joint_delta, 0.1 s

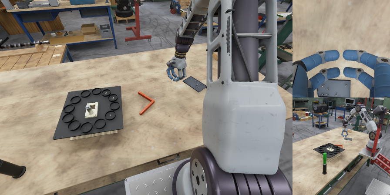R joints 18 43 95 2 49 -41, 827 -172 108, -10 7 -99, 93 37 -7, 5, tips 19 -10 130, 18 11 130, -18 11 131, -18 -10 130. Torso joints 405. Base. Head -16 48. Camera 290 168 614, 64 -18 -74, -27 -96 0

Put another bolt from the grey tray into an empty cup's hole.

R543534461496511485501t500500500i500500500m500499500r500500500
